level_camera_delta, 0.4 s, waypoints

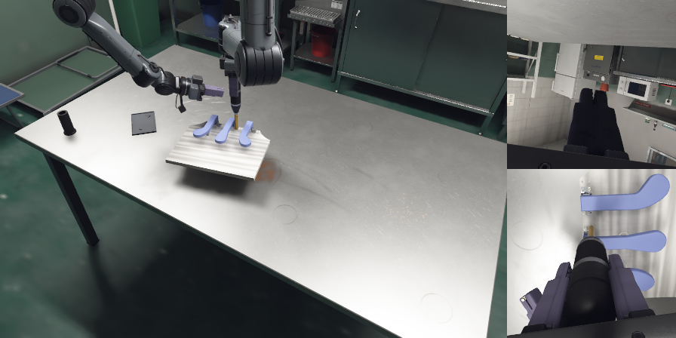R -57 648 1100, -1 100 1, -14 0 -99, 36. L -122 738 1231, 92 31 24, -25 0 97, 2. Base. Camera 900, 1 68 74, 100 -1 0

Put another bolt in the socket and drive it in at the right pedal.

R500503499500500500464 L499501500500500500498 B500500500
